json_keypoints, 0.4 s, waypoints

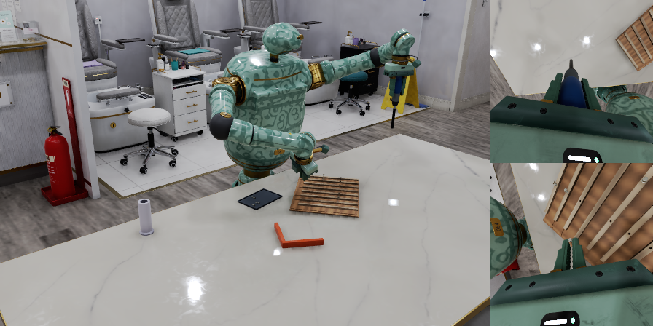R 420 -103 67, -37 41 -83, 91 -2 -42, 6. L 465 359 333, 0 0 -100, -33 -94 0, 34. Base. Camera 1645 -1312 816, -74 56 -38, 60 80 0
{"right": {"points": [464.6, -152.6, 166.7, 408.2, -102.7, 72.4, 431.9, -103.1, 61.6]}, "left": {"points": [465.0, 359.5, 452.7, 456.2, 333.5, 332.8, 474.3, 384.5, 332.6]}, "base": [0.0, 0.0, 0.000]}

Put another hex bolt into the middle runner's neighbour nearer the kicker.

{"right": {"points": [475.2, -119.3, 148.9, 436.8, -50.3, 57.9, 455.2, -42.4, 58.4]}, "left": {"points": [464.9, 359.5, 453.6, 461.8, 349.6, 333.6, 468.5, 368.5, 333.5]}, "base": [0.1, 0.0, 0.000]}
